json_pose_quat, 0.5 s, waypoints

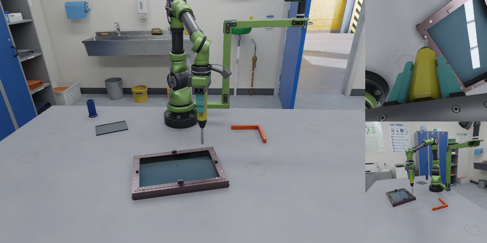R 294 126 207, 0 0 -100, 99 -14 0, 34. Camera 1145 189 581, -88 -14 -45, -14 99 -4
{"arm": {"position": [0.294, 0.126, 0.207], "rotation": [0.001, 0.754, 0.657, 0.002], "gripper": 0.034}}

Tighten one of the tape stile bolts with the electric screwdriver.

{"arm": {"position": [0.294, 0.124, 0.206], "rotation": [0.001, 0.754, 0.657, 0.003], "gripper": 0.001}}
